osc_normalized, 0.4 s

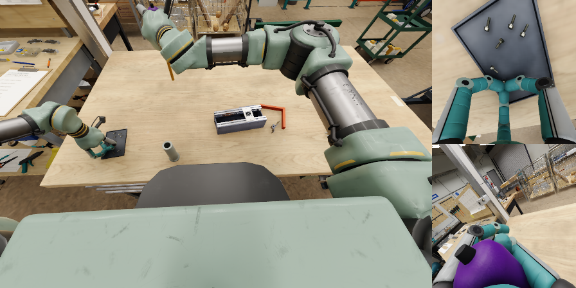R 652 181 394, 86 50 -2, 21 -40 -89, 11, tips 0 2 137, -13 -8 57, 19 -13 85. L 414 480 1, 1 0 -100, 21 -98 0, 0, tips 0 9 130, 7 -4 130, -6 -3 129. Base. Camera 92 -1 591, 49 -3 -87, -5 -100 0

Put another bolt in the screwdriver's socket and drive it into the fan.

[0.000, 0.000, 0.000, 0.000, 0.000, 0.000, 1.00, 0.000, 0.000, 0.000, -0.009, 0.000, -0.006, 0.000, 0.000, 0.000, 0.000, 0.000, 0.000, 0.000, 0.000, 0.000, 0.99, 0.000, 0.003, 0.007, 0.011, -0.010, 0.010, -0.006, 0.001, 0.008, 0.000, 0.000, 0.000]
